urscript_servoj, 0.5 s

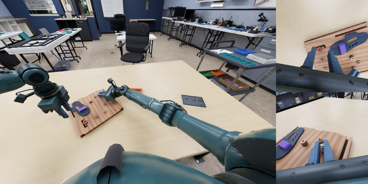R joints 54 -2 -57 45 -79 29 -66, 634 145 51, 41 85 -34, 91 -42 3, 11. L joints 100 57 -103 108 94 -84 140, 442 261 132, 0 0 -100, 100 -1 0, 32. Torso joints 324. Base. Head -12 42. Camera 111 -18 499, 73 -16 -67, -21 -98 0
servoj([0.9437, -0.0294, -0.9996, 0.7780, -1.3806, 0.5105, -1.1575]) # right
rq_move(230) # right
servoj([1.7477, 0.9924, -1.7903, 1.8807, 1.6417, -1.4721, 2.4397]) # left
rq_move(181) # left
set_torso([0.324])
set_base([0.000, 0.000, 0.0000])
set_head([-0.2108, 0.7294])

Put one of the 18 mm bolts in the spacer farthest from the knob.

servoj([0.9431, -0.0343, -0.9917, 0.7648, -1.3727, 0.5156, -1.1757]) # right
rq_move(255) # right
set_base([0.000, 0.000, 0.0002])
